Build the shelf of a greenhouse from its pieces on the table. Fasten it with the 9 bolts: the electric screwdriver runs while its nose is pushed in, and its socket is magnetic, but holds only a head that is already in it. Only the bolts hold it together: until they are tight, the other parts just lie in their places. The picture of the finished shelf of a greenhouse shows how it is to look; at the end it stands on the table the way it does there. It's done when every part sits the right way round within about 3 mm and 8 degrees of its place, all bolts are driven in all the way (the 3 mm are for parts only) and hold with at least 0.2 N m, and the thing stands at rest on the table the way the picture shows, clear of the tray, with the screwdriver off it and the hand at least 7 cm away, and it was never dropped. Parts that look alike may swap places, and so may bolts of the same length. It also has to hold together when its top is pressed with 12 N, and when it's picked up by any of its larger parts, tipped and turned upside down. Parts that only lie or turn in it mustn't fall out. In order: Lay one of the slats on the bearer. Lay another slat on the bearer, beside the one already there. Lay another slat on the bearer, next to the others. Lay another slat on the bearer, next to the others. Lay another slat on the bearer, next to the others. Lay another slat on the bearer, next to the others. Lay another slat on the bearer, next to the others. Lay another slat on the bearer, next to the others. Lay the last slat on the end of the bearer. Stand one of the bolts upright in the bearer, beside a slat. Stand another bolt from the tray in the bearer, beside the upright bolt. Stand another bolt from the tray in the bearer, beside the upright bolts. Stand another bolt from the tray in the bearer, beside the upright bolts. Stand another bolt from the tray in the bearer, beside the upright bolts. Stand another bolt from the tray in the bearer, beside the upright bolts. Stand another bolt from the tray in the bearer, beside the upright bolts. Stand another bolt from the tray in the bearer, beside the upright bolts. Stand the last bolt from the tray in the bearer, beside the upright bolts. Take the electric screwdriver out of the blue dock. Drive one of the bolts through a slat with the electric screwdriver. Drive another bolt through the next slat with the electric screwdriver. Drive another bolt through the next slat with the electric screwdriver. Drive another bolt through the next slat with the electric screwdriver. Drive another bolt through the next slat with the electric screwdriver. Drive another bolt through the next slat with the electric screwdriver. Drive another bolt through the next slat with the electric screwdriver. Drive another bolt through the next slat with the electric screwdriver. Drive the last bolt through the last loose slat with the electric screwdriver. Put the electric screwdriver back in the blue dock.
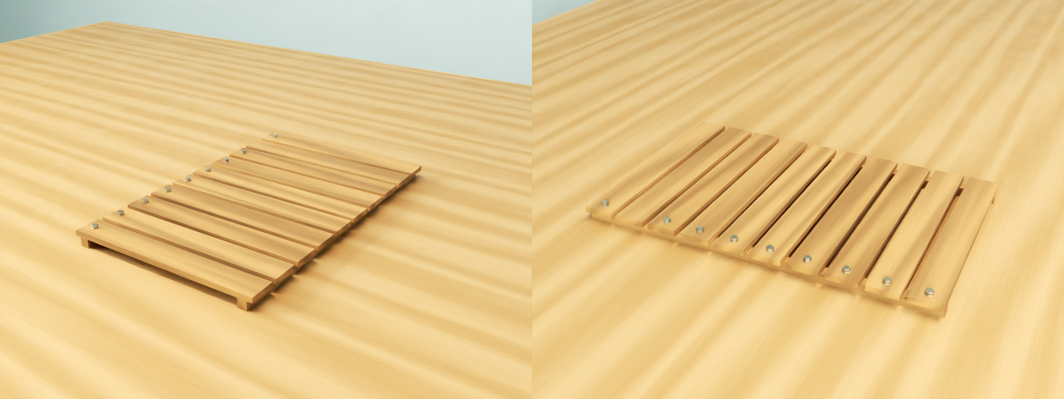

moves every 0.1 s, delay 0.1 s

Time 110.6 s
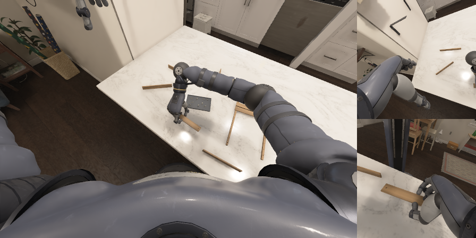C562 R509632319530592476436501423012t518528607i517565608m507545563r490543556l478542551e579583313 L451535339500600500504500400096t515512623i521394624m504394625r487393622l472396602e391535297

R541475505500534500500
R539477503499532500500
R532481501499526500500e548488474
R521487501499518500500
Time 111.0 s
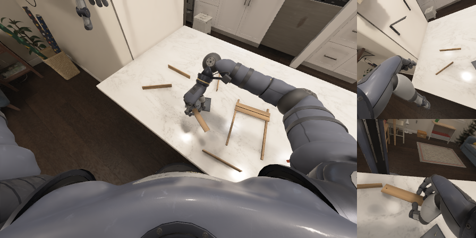C562 R523623321517593467411500455012t518528607i517565608m507545563r490543556l478542551e598581305 L451535339500600500504500400096t515512623i521394624m504394625r487393622l472396602e390535297

R511492502500510500500
R504497501500504500500
hold
hold
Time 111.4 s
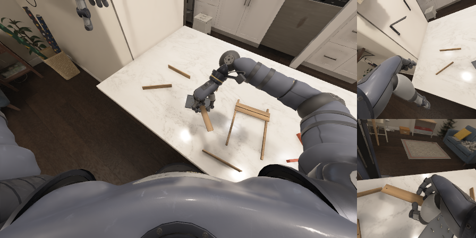C562 R529619321510593464404500472012t518528607i517565608m507545563r490543556l478542551e607578300 L451535339500600500504500400096t515512623i521394624m504394625r487393622l472396602e390535297

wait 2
R499500500500501500500
R498501500500502500500
R498501500500504500500e500507497
R497501500500506500500e500512494
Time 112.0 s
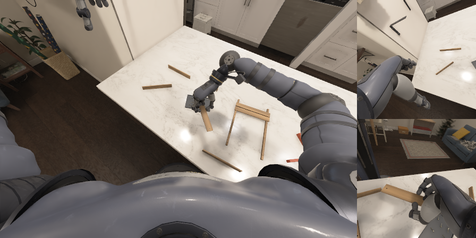C562 R528619321510593464403500474012t518528607i517565608m507545563r490543556l478542551e608578300 L451535339500600500504500400096t515512623i521394624m504394625r487393622l472396602e390535297

R496502500500508500500e500515492
R495502500500511501500e500517490
R495503501500513501500e501519487
R497503503500516501500e501521484
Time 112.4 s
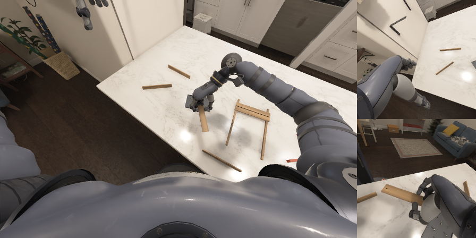C562 R526620322503593462400499490012t518528607i517565608m507545563r490543556l478542551e608586295 L451535339500600500504500400096t515512623i521394624m504394625r487393622l472396602e390535297

R499502505500519501500e502523480
R502502506500521501500e503524477
R506502508500524501500e504524473
R511503510500527501500e504523469
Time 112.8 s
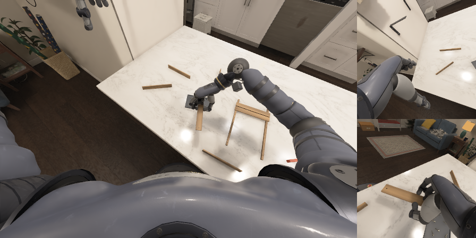C562 R526621324492592463401498516012t518528607i517565608m507545563r490543556l478542551e609594288 L451535339500600500504500400096t515512623i521394624m504394625r487393622l472396602e390535297

R517503511501528500500e505522466
R522504511501529500500e505520464
R527504511501531501500e506518461
R533504511501532501500e506515459
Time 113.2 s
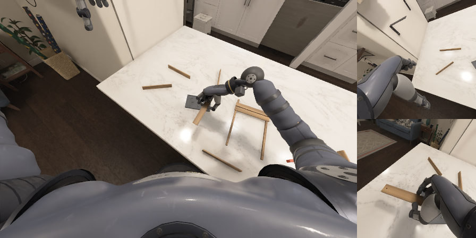C562 R533622329476593470417497556012t518528607i517565608m507545563r490543556l478542551e611603274 L451535339500600500504500400096t515512623i521394624m504394625r487393622l472396602e390535297

R538504509501531500500e505513458
R543504507501531500500e504510458
R546504505501531500500e503507458
R549503503500530500500e502504459
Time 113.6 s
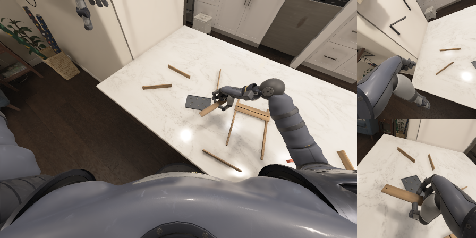C562 R552624334464593488456495590012t518528607i517565608m507545563r490543556l478542551e614609251 L451535339500600500504500400096t515512623i521394624m504394625r487393622l472396602e390535297

R551501500501529500500
R553499497501528500500
R553498494501527500500
R550496493500525500500
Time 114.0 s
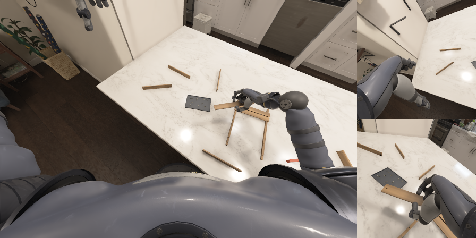C562 R572624334462592503492493599012t518528607i517564608m507545563r490543556l478542551e615609238 L451535339500600500504500400096t515512623i521394624m504394625r487393622l472396602e390535297

R546494492500523499500e502495474
R542493491500520499500e505491477
R537492491500516499500e504491480
R530492492500513500500e503492485
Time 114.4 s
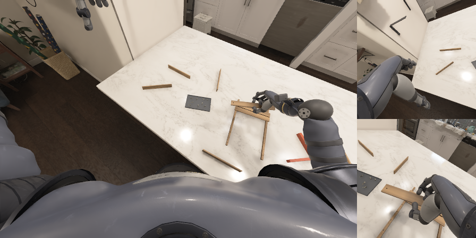C562 R593621331466592517527492596012t518528607i517564608m507545563r490543556l478542551e615606224 L451535339500600500504500400096t515512623i521394624m504394625r487393622l472396602e390535297

R524494493500511500500e503493488
R517495494500508499500
R510496496500504499500t501506497
R504498499500502500500e502497498
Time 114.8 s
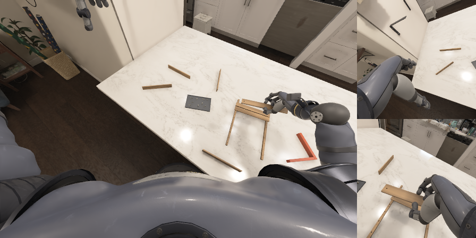C562 R601619329468592521538492592012t518528607i517564608m507545563r490543556l478542551e616604221 L451535339500600500504500400096t515512623i521394624m504394625r487393622l472396602e390535297

R501500500
Rt500506497
hold
hold
R500505500
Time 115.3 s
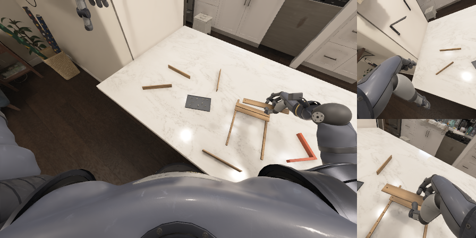C562 R601618328468592521539492592012t518528607i517565608m507545563r490543556l478542551e617604220 L451535339500600500504500400096t515512623i521394624m504394625r487393622l472396602e390535297

R500515500
R500528500
R500541501
R499545501
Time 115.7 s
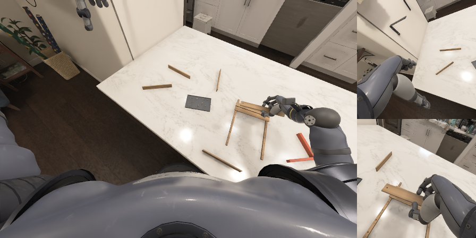C562 R601630329468592521539492592012t518528607i517565608m507545563r490543556l478542551e613607218 L451535339500600500504500400096t515512623i521394624m504394625r487393622l472396602e390535297

R498539501
R499528500501500499500
R500517500
R500509499
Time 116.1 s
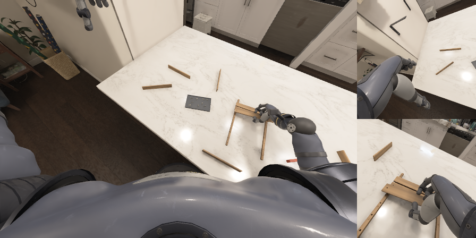C562 R601642329469592522538492592012t518528607i517565608m507545563r490543556l478542551e609610216 L451535339500600500504500400096t515512623i521394624m504394625r487393622l472396602e390535297

R500503500500500500500
hold
hold
hold
Rt499506497
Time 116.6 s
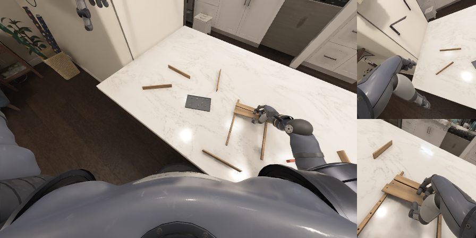C562 R601643329469593521538492592012t518528607i517565608m507545563r490543556l478542551e608610216 L451535339500600500504500400096t515512623i521394624m504394625r487393622l472396602e390535297

hold
hold
hold
hold
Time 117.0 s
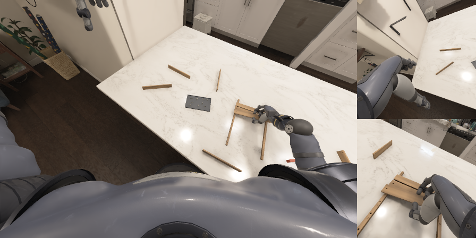C562 R601643329469593522538492592012t518528607i517565608m507545563r490543556l478542551e608610216 L451535339500600500504500400096t515512623i521394624m504394625r487393622l472396602e390535297

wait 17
R500502499
R501505498500499500500
R502508497
R502509498
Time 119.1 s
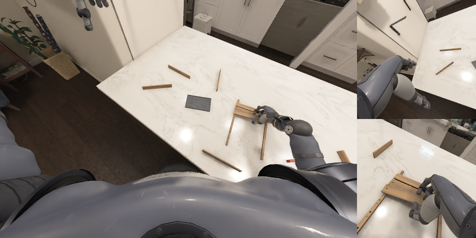C562 R602645328469593521538492592012t517528607i517565608m507545563r490543556l478542551e608610215 L451535339500600500504500400096t515512623i521394624m504394625r487393622l472396602e390535297

R500509500
R500507500
R500505500
hold
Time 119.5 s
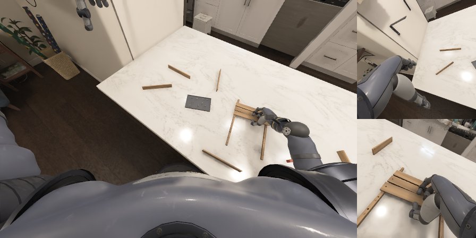C562 R602648328469593521538492592012t517528607i517565608m507545563r490543556l478542551e607611215 L451535339500600500504500400096t515512623i521394624m504394625r487393622l472396602e390535297

R500501500
hold
hold
hold
hold
hold
Rt501506498
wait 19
R499500499502501499500
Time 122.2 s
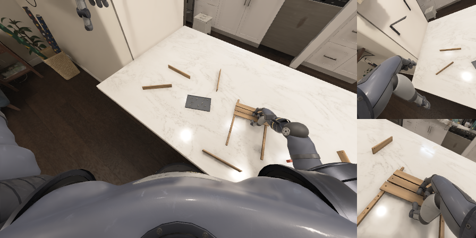C562 R602649328469593521537492592012t518528607i517565608m507545563r490543556l478542551e607611215 L451535339500600500504500400096t515512623i521394624m504394625r487393622l472396602e390535297

R498500498504503498500
R498499498504503498500
Rt500505498
Rt500502499i500498499
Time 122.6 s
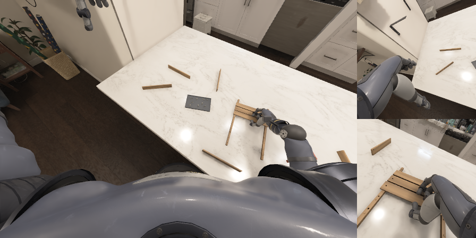C562 R601649328471592526540487591012t518528607i517565608m507545563r490543556l478542551e604612213 L451535339500600500504500400096t515512623i521394624m504394625r487393622l472396602e390535297

Rt500499500i500501500
Rt500498500i500502500
Rt500496501i500504500
Rt499496500i499504500m500499502r500499502l500499501
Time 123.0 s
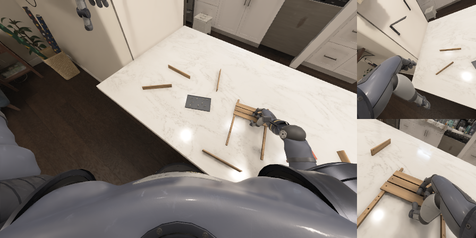C562 R601648328471592526540487591013t518528607i517565608m507545563r490543556l479542551e603613213 L451535339500600500504500400096t515512623i521394624m504394625r487393622l472396602e390535297

Rm500499506r500498504l500498504
Rr500499505l500497506
Rm500500506r500499506l500498505
R501500500502500499500t500501500m500500506r500499506l500499504
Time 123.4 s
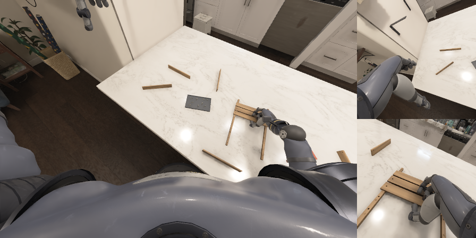C562 R601648328471592526540487591018t517524607i517569608m507544568r490541560l479539556e603613213 L451535339500600500504500400096t515512623i521394624m504394625r487393622l472396602e390535297

R503500500504500498500l500500503
R503500500
R502500501r500500501
R501500502501500500500
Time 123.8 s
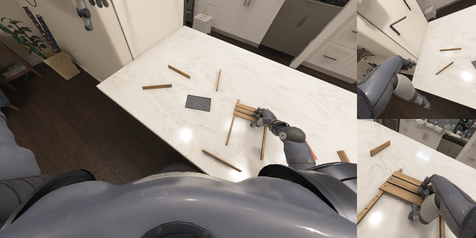C562 R602648328473592529540483590017t517524607i517569608m507544573r490540565l479539559e603613212 L451535339500600500504500400096t515512623i521394624m504394625r487393622l472396602e390535298

hold
R500500501m500500501
hold
R501500501
hold
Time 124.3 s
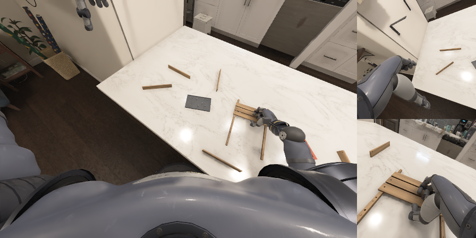C562 R602648329473591530540482590017t517525607i517569608m507544574r490540566l479539559e603613212 L451535339500600500504500400096t515512623i521394624m504394625r487393622l472396602e390535297

R500498500
R499497499
R498494499498500501500
R497490499496500502500
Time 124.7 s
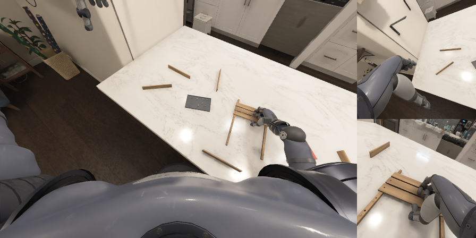C562 R602648329473591530540482590017t517524607i517569608m507544574r490540566l478539559e603612212 L451535339500600500504500400096t515512623i521394624m504394625r487393622l472396602e390535297

R498491500
R499496500
R500499500499500500500
hold
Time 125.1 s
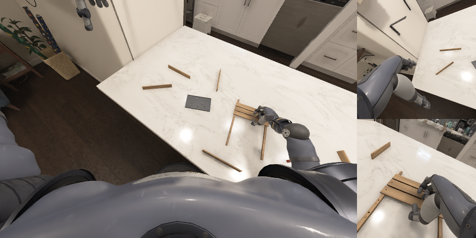C562 R602645328471592527540486591017t517524607i517569608m507544574r490540566l478539559e604612213 L451535339500600500504500400096t515512623i521394624m504394625r487393622l472396602e390535297

R500500500
hold
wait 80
L500500501
L502503505500500499500
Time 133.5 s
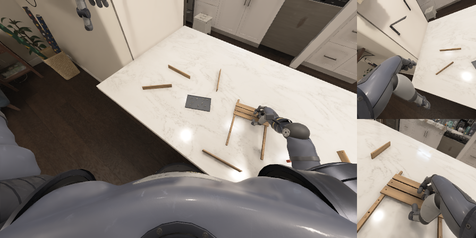C562 R602645328471592526540487591017t517524607i517569608m507544574r490540566l478539559e605612213 L451535339500600500504500400096t515512623i521394624m504394625r487393622l472396602e390535298

L505510514500500498500
L509518526500499496500e507518510
L512528537500499494500
L514538545500498493500e513534513
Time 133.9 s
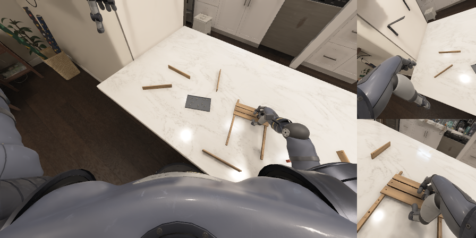C562 R602645328471592526540486591017t517524607i517569608m507544574r490540566l478539559e604612214 L454541347504600500504499400096t515512623i521394624m504394625r487393622l472396602e392540300

Re502502500 L515549550501498494500e516542513
L515558551501497494500e518548512
L514566549501497495500e517549507
L511574543501497497500e518552503
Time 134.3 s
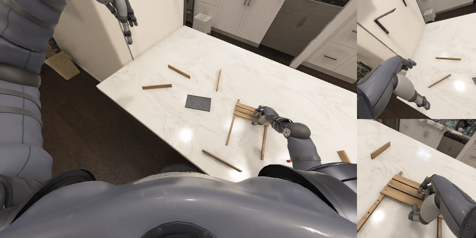C562 R602644328471592526540487591017t517524607i517569608m507544574r490540566l478539559e605611213 L460561368513599500508499400096t515512623i521394624m504394625r487393622l472396602e398554305

L509575536502497498500e517550498
L508574528502497499500e516547494
L506567519501498501500e515541493
L504555512
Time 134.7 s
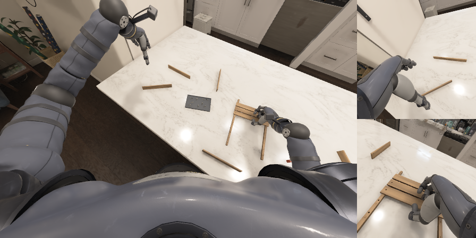C562 R602645328471592526540487591017t517524607i517569608m507544574r490540566l478539559e605612213 L464593382515599501511499401096t515512623i521394624m504394625r487393622l472396602e406576305

L503541507501499501500e508524493
L502524503
hold
L500501500
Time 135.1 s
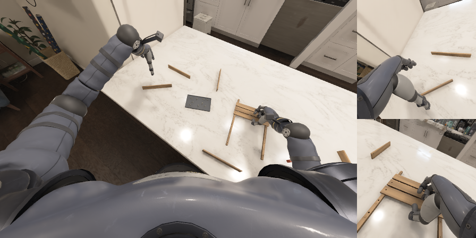C562 R602645328471592526540487591017t517524607i517569608m507544574r490540566l478539559e605612213 L465608385514599502512500401096t515512623i521394624m504394625r487393622l472396602e410586302

hold
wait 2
R500497500
R499494500
R499486500
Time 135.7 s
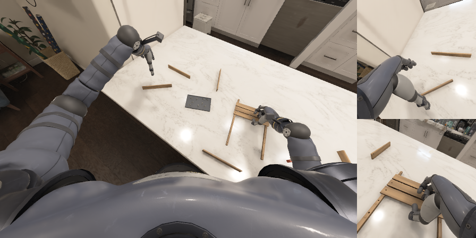C562 R601644328471592526540486591017t517524607i517569608m507544574r490540566l478539559e605611213 L465607385514599502512500401096t515512623i521394624m504394625r487393622l472396602e409586303

R499477500499499499500
R499467500498498498500
R498459500497497497500
R496453501495496495500
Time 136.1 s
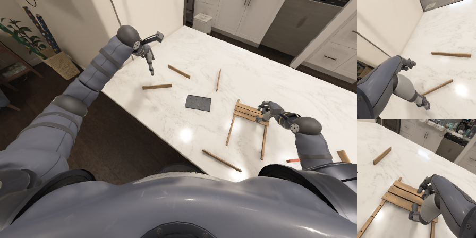C562 R601633328473593524538487591017t517524607i517569608m507544574r490540566l478539559e609609215 L465607385514599502512500401096t515512623i521394624m504394625r487393622l472396602e410586303

R495449502493495492500
R495445503492494491500
R496443503492493490500
R496443503493493490500
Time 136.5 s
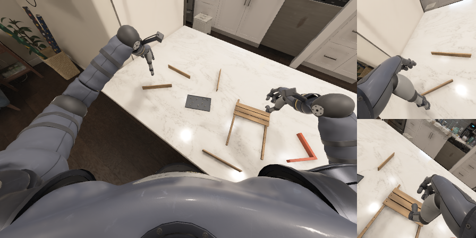C562 R600611329482598513530492595017t517525607i517569608m507544574r490540566l478539559e621600226 L465607385514599502512500401096t515512623i521394624m504394625r487393622l472396602e410586303

R495445503493493490500
R495451502493494491500e526443531
R497459500495495492500
R498470500497496495500
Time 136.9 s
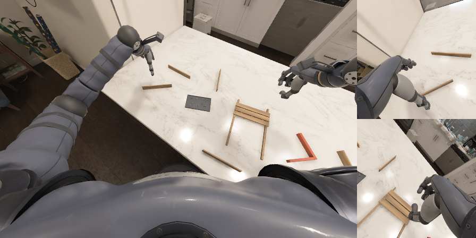C562 R598589329496600503520498598017t517525607i517569608m507544574r490540566l478539559e635579241 L465608385514599502512500401096t515512623i521394624m504394625r487393622l472396602e409586302

R499481500498498497500
R499490500
hold
R500499500500499500500
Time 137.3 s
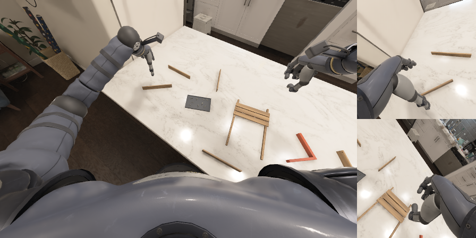C562 R598582329500600500518499598017t517525607i517569608m507544574r490540566l478539559e638567245 L465608385514599502512500401096t515512623i521394624m504394625r487393622l472396602e410586302

hold
R500500500
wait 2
Lm500502500
Li498500500m500519499r500511501l500502501
Li496500500m500544485r500542494l502524507
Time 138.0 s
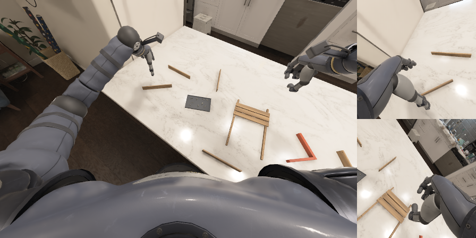C562 R598582329500600500517499599017t517525607i517569608m507544574r490540566l478539559e638567245 L465608385514599502512500401096t515512623i521394624m504394625r487393622l472396602e409586302

Li495500500m502555462r502563467l506554496
Lm502540457r503550448l507561468
Li498500500m502517470l505538455
Ll501511465
